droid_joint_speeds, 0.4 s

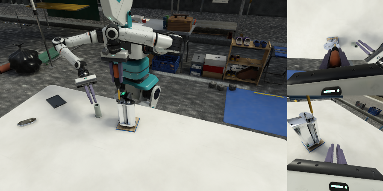R joints 86 39 -102 117 -130 30 38, 479 40 165, 40 69 -60, 87 -50 0, 12. L joints 123 44 -97 97 -64 103 -104, 434 218 351, 0 -1 -100, 37 -93 1, 29. Torso joints 343. Base. Camera 1114 838 887, -68 -45 -58, -54 84 -2

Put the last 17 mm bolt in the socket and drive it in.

[0.00, 0.00, 0.00, 0.00, 0.00, 0.00, 0.00, 0.91, -0.02, 0.01, 0.00, 0.02, -0.01, -0.02, 0.01, 0.85, 0.000, 0.000, 0.000, 0.000]
